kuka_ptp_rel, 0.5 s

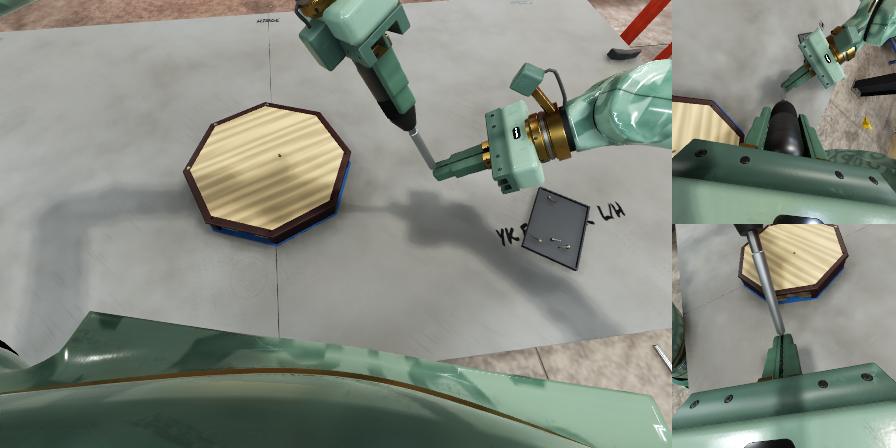R joints 107 58 -112 116 135 -43 135, 456 -121 129, 0 73 -68, 100 0 0, 2. L joints 106 30 -80 110 -99 77 7, 455 -19 259, 0 -57 -82, -79 -51 35, 36. Torso joints 237. Base. Camera 172 8 488, 43 6 -90, 14 -99 0

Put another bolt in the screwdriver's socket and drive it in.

R: PTP_REL {A1 0.03, A2 -0.01, A3 -0.02, A4 0.04, A5 -0.04, A6 0.03, A7 0.05}
R: GRIP(0.1)
L: PTP_REL {A1 0.90, A2 0.53, A3 -1.26, A4 0.86, A5 0.63, A6 -1.86, A7 -34.90}
L: GRIP(14.5)
